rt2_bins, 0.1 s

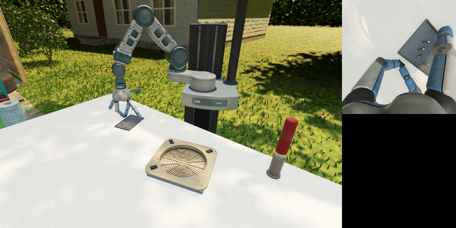R 184 -442 21, 0 0 -100, 95 -32 0, 5, tips 0 -10 157, 117 0 144, 0 14 157, -117 0 144. Base. Camera 1071 27 523, -87 -18 -47, -20 98 0

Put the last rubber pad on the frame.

0 128 128 128 128 128 128 255 128 129 127 126 128 129 128 127 127 129 128 129 128 128 128
